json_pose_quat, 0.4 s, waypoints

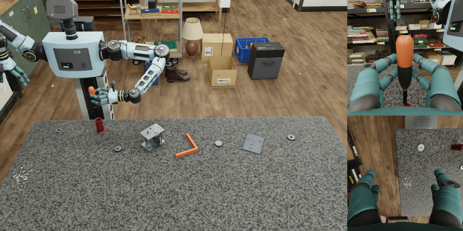R 388 -223 381, 0 0 -100, 0 100 0, 112, tips 19 -66 131, 19 66 131, -19 66 131, -19 -66 131. L 341 143 255, -1 -100 -1, -100 1 -5, 24, tips 19 20 130, 19 -21 130, -19 -20 130, -19 20 131. Base. Camera 1597 554 1146, -77 1 -63, 2 100 0
{"right": {"position": [0.388, -0.223, 0.381], "rotation": [0.001, -0.001, -1.000, -0.002], "gripper": 0.112, "thumb": [0.019, -0.066, 0.131], "index": [0.019, 0.066, 0.131], "middle": [-0.019, 0.066, 0.131], "ring": [-0.019, -0.066, 0.131]}, "left": {"position": [0.341, 0.143, 0.255], "rotation": [0.488, 0.489, -0.518, 0.505], "gripper": 0.024, "thumb": [0.019, 0.020, 0.130], "index": [0.019, -0.021, 0.130], "middle": [-0.019, -0.020, 0.130], "ring": [-0.019, 0.020, 0.131]}, "base": [0.000, 0.000, 0.000]}

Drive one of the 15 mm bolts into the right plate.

{"right": {"position": [0.389, -0.223, 0.381]}, "left": {"position": [0.349, 0.145, 0.255], "rotation": [0.431, 0.377, -0.620, 0.537], "gripper": 0.010, "thumb": [0.019, -0.003, 0.121], "index": [0.019, 0.015, 0.111], "middle": [-0.019, 0.015, 0.111], "ring": [-0.019, -0.015, 0.111]}}
